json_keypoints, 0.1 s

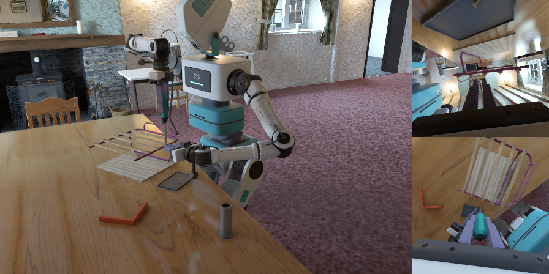R 362 59 1066, 0 0 -100, -87 -50 0, 28. L 362 80 899, 0 -99 -16, 100 0 0, 12. Base. Camera 1086 1335 1477, -56 -76 -35, -80 60 -2
{"right": {"points": [362.3, 58.9, 1185.5, 382.7, 70.5, 1065.4, 341.1, 46.5, 1065.6]}, "left": {"points": [362.0, 198.0, 917.7, 378.1, 79.6, 898.8, 346.5, 79.5, 898.8]}, "base": [0.0, 0.0, 0.000]}

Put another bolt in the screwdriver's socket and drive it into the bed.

{"right": {"points": [343.4, 41.6, 1197.5, 351.9, 46.2, 1077.5, 334.6, 36.2, 1077.6]}, "left": {"points": [361.9, 216.4, 925.4, 377.8, 100.6, 894.2, 346.3, 100.2, 895.7]}, "base": [-0.2, 0.1, 0.000]}
